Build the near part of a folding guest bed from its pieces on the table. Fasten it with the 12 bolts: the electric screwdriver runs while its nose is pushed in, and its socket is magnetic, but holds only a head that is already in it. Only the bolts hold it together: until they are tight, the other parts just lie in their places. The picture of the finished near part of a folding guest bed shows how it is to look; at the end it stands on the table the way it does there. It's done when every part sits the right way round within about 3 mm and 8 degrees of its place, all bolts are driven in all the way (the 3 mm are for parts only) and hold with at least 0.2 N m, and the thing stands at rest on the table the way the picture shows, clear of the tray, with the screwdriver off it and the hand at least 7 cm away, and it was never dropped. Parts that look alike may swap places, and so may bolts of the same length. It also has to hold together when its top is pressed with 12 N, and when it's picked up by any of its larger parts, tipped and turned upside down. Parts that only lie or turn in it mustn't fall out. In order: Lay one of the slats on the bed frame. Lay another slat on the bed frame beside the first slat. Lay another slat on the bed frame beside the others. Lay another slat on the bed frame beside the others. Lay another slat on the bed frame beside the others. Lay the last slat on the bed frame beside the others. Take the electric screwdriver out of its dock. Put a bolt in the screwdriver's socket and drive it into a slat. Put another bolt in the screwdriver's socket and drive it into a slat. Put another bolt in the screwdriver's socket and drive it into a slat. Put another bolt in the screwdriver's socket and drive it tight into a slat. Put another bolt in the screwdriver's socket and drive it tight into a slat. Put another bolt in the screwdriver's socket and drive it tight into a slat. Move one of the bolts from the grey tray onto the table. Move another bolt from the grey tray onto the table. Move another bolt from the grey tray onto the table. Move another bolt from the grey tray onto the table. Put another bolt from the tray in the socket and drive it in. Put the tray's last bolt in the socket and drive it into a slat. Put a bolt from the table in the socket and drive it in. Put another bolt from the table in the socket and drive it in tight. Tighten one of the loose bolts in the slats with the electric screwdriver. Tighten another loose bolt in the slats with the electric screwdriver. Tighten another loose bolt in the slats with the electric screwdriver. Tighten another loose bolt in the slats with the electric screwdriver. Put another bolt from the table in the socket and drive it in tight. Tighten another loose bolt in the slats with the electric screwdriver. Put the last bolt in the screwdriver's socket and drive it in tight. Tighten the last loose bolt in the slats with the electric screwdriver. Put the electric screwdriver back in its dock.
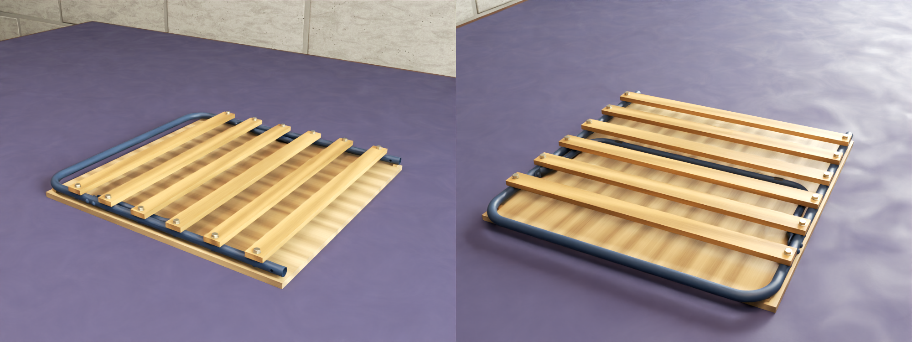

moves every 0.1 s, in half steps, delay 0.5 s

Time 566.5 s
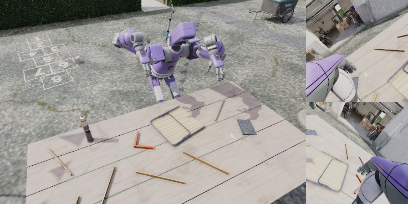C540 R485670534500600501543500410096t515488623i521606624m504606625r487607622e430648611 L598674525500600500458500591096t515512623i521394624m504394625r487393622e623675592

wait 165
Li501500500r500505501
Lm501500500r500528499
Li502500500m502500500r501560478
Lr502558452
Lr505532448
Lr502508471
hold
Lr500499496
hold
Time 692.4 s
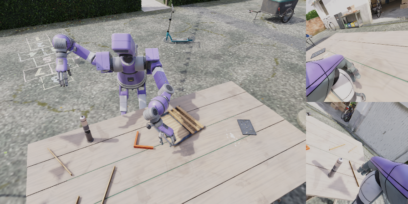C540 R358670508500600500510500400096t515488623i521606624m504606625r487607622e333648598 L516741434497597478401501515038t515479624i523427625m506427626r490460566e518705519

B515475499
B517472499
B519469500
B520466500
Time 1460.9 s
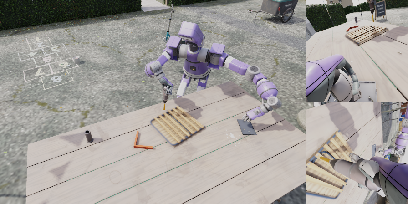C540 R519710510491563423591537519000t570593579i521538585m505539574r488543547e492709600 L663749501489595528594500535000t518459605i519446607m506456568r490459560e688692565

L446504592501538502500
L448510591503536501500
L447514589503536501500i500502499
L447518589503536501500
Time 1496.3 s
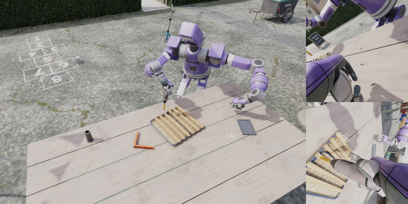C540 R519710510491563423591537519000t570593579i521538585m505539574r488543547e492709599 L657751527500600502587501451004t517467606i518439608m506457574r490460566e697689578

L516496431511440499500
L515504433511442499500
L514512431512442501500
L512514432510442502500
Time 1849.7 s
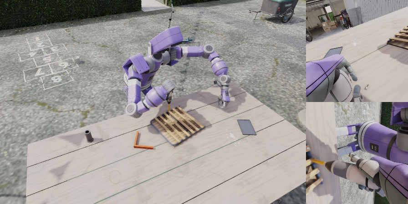C540 R536718537567564539437522574000t571592579i521534581m505536571r488543547e464721489 L629758540470595491472500596004t518467606i518439608m506456575r490460566e612681630

R501508502
R501508502
R501508502
hold
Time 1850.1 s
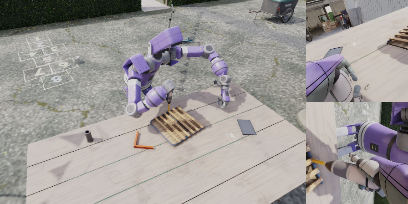C540 R536718536567564539437522574000t571592579i521534581m505536571r488543547e463721489 L629758540470595491472500596004t518467606i518439608m506456575r490460566e612681630

hold
hold
hold
R500504500
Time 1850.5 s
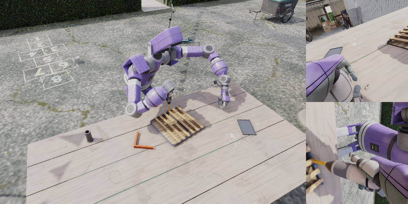C540 R536719537566564538436522574000t571592579i521534581m505536571r488543547e464721490 L629758540470595491472500596004t518467606i518439608m506456575r490460566e612681630

hold
hold
hold
hold
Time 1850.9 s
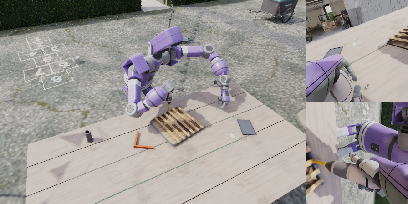C540 R536719537566564538436522574000t571592579i521534581m505536571r488543547e464722490 L629758540470595491472500596004t518467606i518439608m506456575r490460566e612681630

hold
R500506500
R500508500
hold
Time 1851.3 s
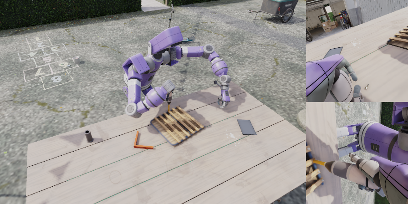C540 R536719537566564538436522574000t571592579i521534581m505536571r488543547e464722490 L629758540470595491472500596004t518467606i518439608m506456575r490460566e612681630

hold
hold
R500506500
hold
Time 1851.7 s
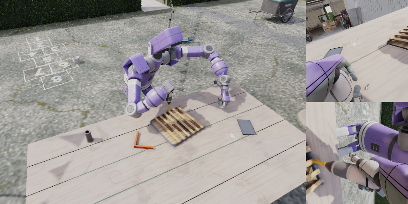C540 R536720537566564538436522574000t571592579i521534581m505536571r488543547e463722490 L629758540470595491472500596004t518467606i518439608m506456575r490460566e612681630

hold
hold
hold
hold
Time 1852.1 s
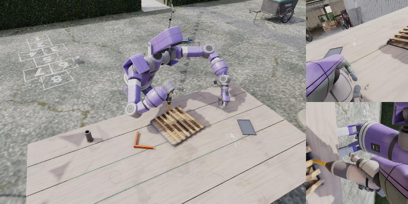C540 R536720537566564538436522574000t571592579i521534581m505536571r488543547e463722490 L629758540470595491472500596004t518467606i518439608m506456575r490460566e612681630

R499506498
hold
Rm501501493
hold
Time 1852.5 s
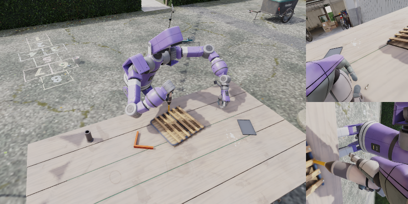C540 R536720537566564538436522574000t571592579i521534581m505536571r488543547e463722490 L629758540470595491472500596004t518467606i518439608m506456575r490460566e612681630

hold
hold
hold
R500502500
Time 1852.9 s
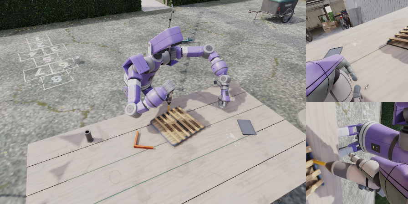C540 R536720537566564539436522574000t572592579i521534581m504536571r488543547e463722490 L629758540470595491472500596004t518467606i518439608m506456575r490460566e612681630

R500498500
R503496492506500499500
R508496480515500504500
R514500464524500509500
R520504453530500512500
R521506450534500515500
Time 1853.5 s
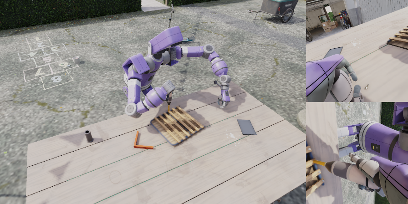C540 R536720537566564538436522574000t572592579i521534581m504536571r488543547e463722490 L629758540470595491472500596004t518467606i518439608m506456575r490460566e612681630

R520510448536500514500
R518510454530500512500
R513508467522502509500
R507496486
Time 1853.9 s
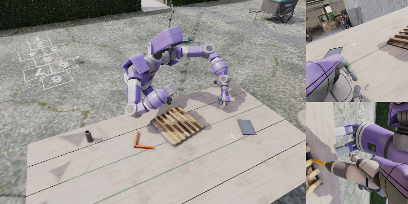C540 R537719532564562546436510576000t572592579i521534581m504536571r488543547e464723490 L629758540470595491472500596004t518467606i518439608m506456575r490460566e612681630

R497480504497500499500
R489462528481500493500
R480452547465500488500e487470482
R477456558457500485500
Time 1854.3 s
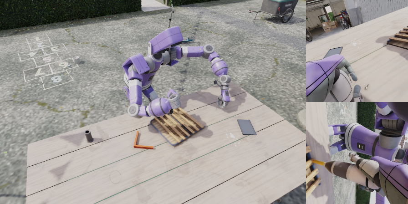C540 R541721522558555560436485575000t572592579i521534581m504536571r488543547e468725492 L629758540470595491472500596004t518467606i518439608m506456575r490460566e612681630

R474464561457500485500
R479478550467500487500
R485488534478500491500
R493494517489500496500
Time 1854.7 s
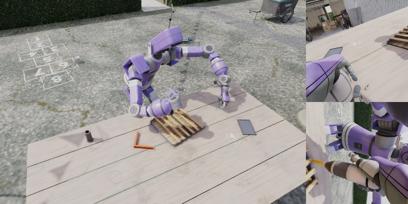C540 R540716525560556557436491576000t572592579i521534581m504536571r488543547e467722490 L629758540470595491472500596004t518467606i518439608m506456575r490460566e612681630

hold
R499498503498498501500
hold
hold
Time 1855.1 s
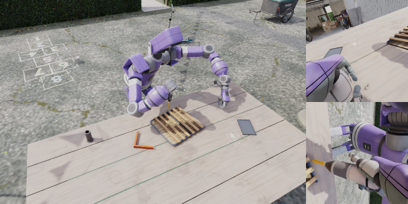C540 R536710535566563540437519575000t572592579i521534581m505536571r488543547e467718488 L629758540470595491472500596004t518467606i518439608m506456575r490460566e612681630

hold
R499498498
hold
hold
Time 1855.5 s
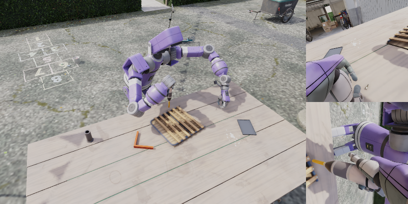C540 R536710537567563539437522574000t572592579i521534581m505536571r488543547e467717487 L629758540470595491472500596004t518467606i518439608m506456575r490460566e612681630

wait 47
L497502499
L490508498
L482516495
L478520495500498500500
L480522494
L485520496
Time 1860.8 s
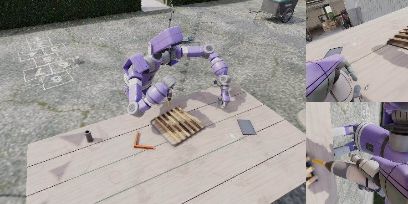C540 R536710537567563539436522574000t572592579i521534581m505536571r488543547e467717487 L629759540470595491472500596004t518467606i518439608m506456575r490460566e612681630

L490518498
L496514500
L500510500
hold
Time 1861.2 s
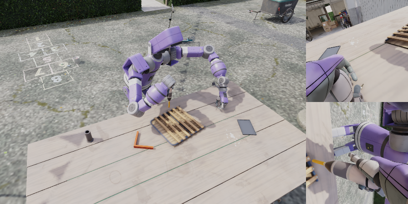C540 R536710537567563539436522574000t572592579i521534581m505536571r488543547e467717487 L625762539471595491471500596004t518467606i518439608m506456575r490460566e612682629

hold
hold
hold
hold
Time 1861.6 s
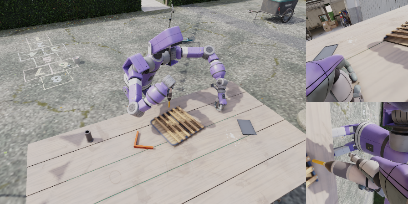C540 R536710537567563539436522574000t572592579i521534581m505536571r488543547e467717487 L624766539471595491471500596004t518467606i518439608m506456575r490460566e612683628

hold
L500502500
hold
L500502500
L500502500
L500504500
hold
L500502500
L500504500
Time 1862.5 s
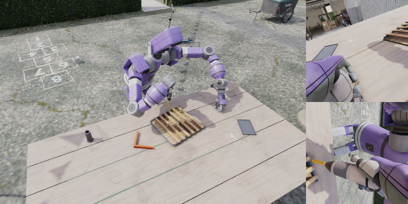C540 R536710537567563539436522574000t572592579i521534581m505536571r488543547e467717487 L624766539471595491471500596004t518467606i518439608m506456575r490460566e612684628

hold
L500500500
hold
hold
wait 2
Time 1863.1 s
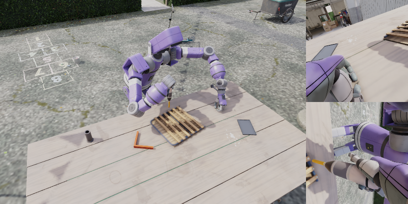C540 R535710537567563539436522574000t572592579i521534581m505536571r488543547e467717487 L624767539471595491471500596005t518467606i518439608m506456575r490460566e612684627

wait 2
L498502501
L498504501i500501500
Lt500499500
Lt500497499i500504499m500500498r500500498
Lt500495498i500505498m500500497r500500497
L500504500m500500497r500500497
Lm500500497r500500497
Lt500498500i500502500m500500497r500500497
Lm500500497r500500497
Li500502500m500500497r500500497
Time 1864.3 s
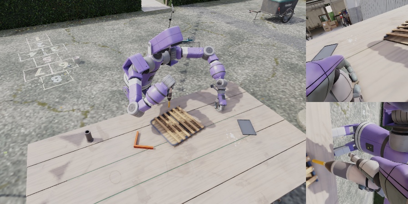C540 R536710537567563539436522574000t572592579i521534581m505536571r488543547e467717487 L624767539471595491471500596002t518465606i518441607m506456573r490460565e612684627

Lt500498500m500500497r500499497
Li500502500m500500497r500499497
Lt500497500i500502500m500500497
Li500503499m500500497r500499498
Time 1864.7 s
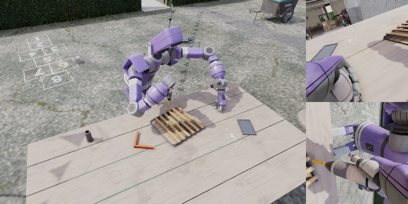C540 R536710537567563539436522574000t572592579i521534581m505536571r488543547e467717487 L624767539471595491471500596000t518461604i519444606m506456569r490460561e612684627

Lt500498499m500499498
Lt500498499r500499499
Lr500499500
hold
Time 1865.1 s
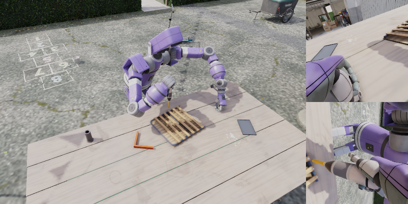C540 R536710537567563539436522574000t572592579i521534581m505536571r488543547e467717487 L624767539471595491471500596000t518460605i519445606m507456565r490459557e612684627

hold
hold
Li500502500
L500496500t500499500
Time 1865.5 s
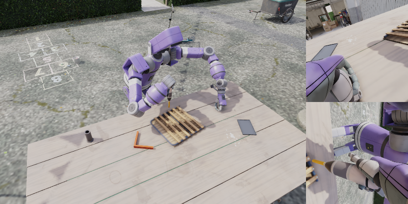C540 R535710537567563539436522574000t572592579i521534581m505536571r488543547e467717487 L624767539471595491471500596000t518459605i519446606m507455563r490457556e612684627

L498490501i500501500m500500501r500500501
L498482501m500500502r500501502
L500474500i500501500m500500503
L502466499r500501502
L500466500m500501502
L500478500
L500492500r500500501
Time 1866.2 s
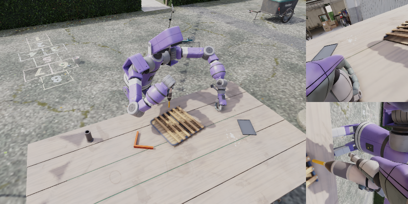C540 R536710537567563539436522574000t572592579i521534581m505536571r488543547e467717487 L624766539471595491471500596000t518460605i519446607m507455563r490457557e612683628

Lm500500501
hold
hold
Lr500500501
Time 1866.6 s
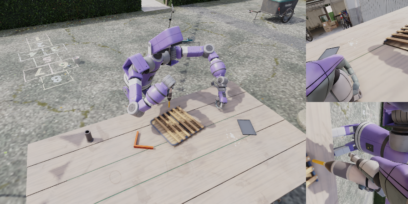C540 R536710537567563539436522574000t572592579i521534581m505536571r488543547e467717487 L624759539471595491471500596000t518460605i519446607m507456566r490458559e612679629

hold
hold
Lm500500501
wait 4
Li500502499
hold
hold
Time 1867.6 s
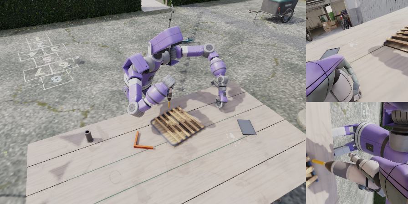C540 R536710537567563539436522574000t572592579i521534581m505536571r488543547e467717487 L624759539471595491471500596000t518460605i519446607m507456568r490458560e612679629

hold
hold
hold
hold
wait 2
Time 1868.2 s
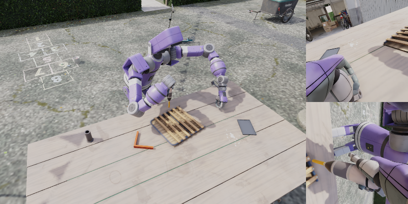C540 R536710537567563539436522574000t572592579i521534581m505536571r488543547e467717487 L624759539471595491471500596000t518460605i519446607m507456568r490458560e612679629

hold
R503494492 L499492503499504498500
R512482474501504502500 L497472508502510495500
R522472454501506502500 L496452515503518488500
R532470436501508502500 L493444523503528479500
R541472423504512503500 L489446528502540472500
R549478417504514503500e521468488 L485456529501546469500
R557482415504516503500e517456485 L482466526500550467500
R562484415504518503500 L480476523497550466500
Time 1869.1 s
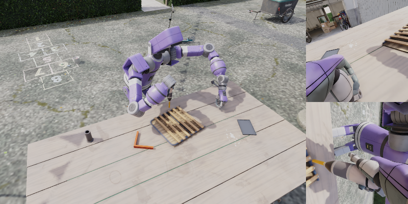C540 R537708533567563538438521575000t572592579i521534581m505536571r488543547e469715487 L624755540473596493476500597000t518460605i519446607m507456568r490458560e611676631

R568486419504518503500 L478484519494552465500
R573490425505520502500e549470501 L476492514491552467500t499499500
R578492432505522502500 L476494509486552467500
R583496441505524502500 L474498506483550468500t500499500
